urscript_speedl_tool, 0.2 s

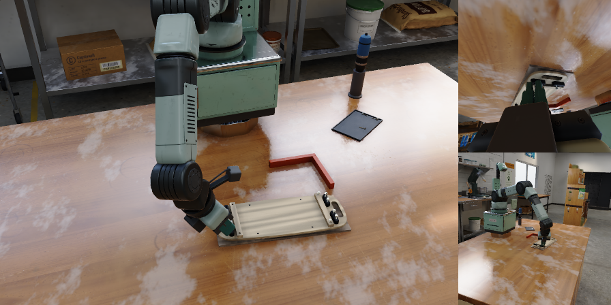R -6 731 722, 39 86 33, -63 -1 77, 6. Camera 1541, 0 59 81, 100 0 0

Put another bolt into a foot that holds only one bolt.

speedl(in_tool([0.003, 0.000, 0.004, 0.00, 0.00, 0.00]), a=5)
rq_move(245)
